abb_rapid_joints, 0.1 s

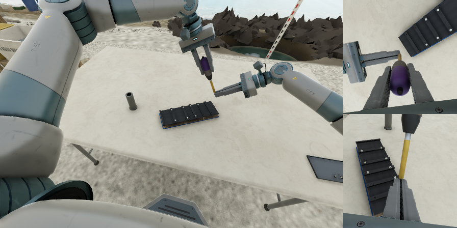R joints 70 39 -71 82 -60 61 -62, 685 -87 877, -1 81 -58, 100 1 0, 2. L joints 105 23 -97 82 117 -66 56, 685 -9 1003, 3 -46 -89, -1 89 -46, 33. Torso joints 611. Base. Head 14 50. Camera 132 18 1331, 62 16 -77, 24 -97 0
T_ROB_R: MoveAbsJ [70.5,39.4,-71.3,82.2,-60.2,61.4,-61.6], vmax, fine, tool0;
T_ROB_R: g_MoveTo 2.2;
T_ROB_L: MoveAbsJ [104.8,23.2,-97.5,81.8,117.4,-66.1,55.8], vmax, fine, tool0;
T_ROB_L: g_MoveTo 32.9;
Set_torso [610.9];
Set_base [0.0,0.0,0.0];
Set_head [14.1,50.0];

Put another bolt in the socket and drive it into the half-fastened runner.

T_ROB_R: MoveAbsJ [70.5,39.3,-71.0,82.4,-59.8,61.2,-61.6], vmax, fine, tool0;
T_ROB_R: g_MoveTo 3.4;
T_ROB_L: MoveAbsJ [104.5,23.3,-97.5,82.0,117.3,-65.5,55.9], vmax, fine, tool0;
T_ROB_L: g_MoveTo 0.1;
Set_head [13.9,50.1];
